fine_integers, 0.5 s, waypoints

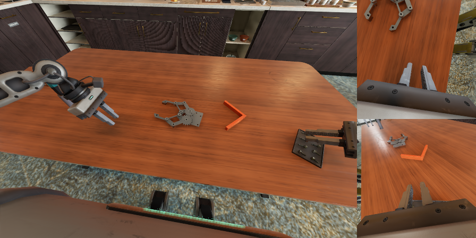R 398 -435 847, 37 75 -55, 92 -39 9, 20. L 360 302 863, 0 -43 -90, -100 0 0, 24. Base. Head 8 52. Camera 114 10 1227, 61 8 -79, 14 -99 0
39817,-43513,84731,-19886,-13877,-11432,2024,35981,30191,86320,19782,-19783,4442,2414,0,0,0,1380,9085

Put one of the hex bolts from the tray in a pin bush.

38183,-49192,81731,-20709,-11482,-11972,2024,35989,30171,86305,19749,-19791,4530,2414,-7,-1,2,1376,9068
